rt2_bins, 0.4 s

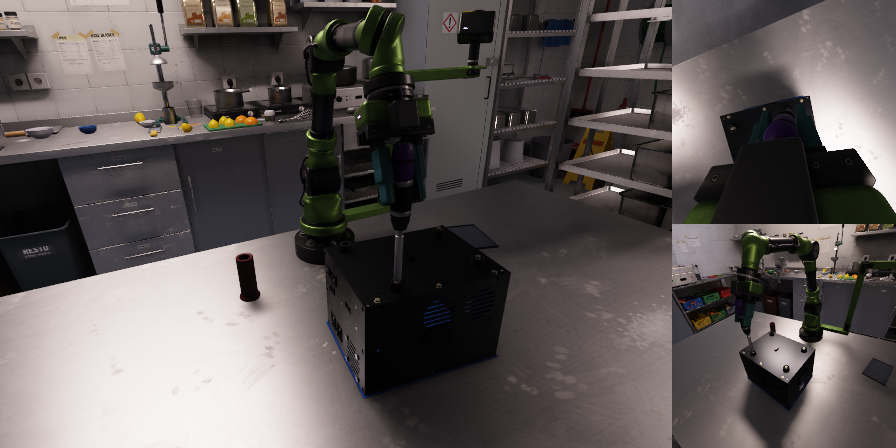R 479 -81 341, 40 -8 -91, -17 -99 1, 35. Camera 886 -369 524, -83 38 -42, 43 90 -3

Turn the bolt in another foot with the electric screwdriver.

0 128 128 131 128 128 128 255
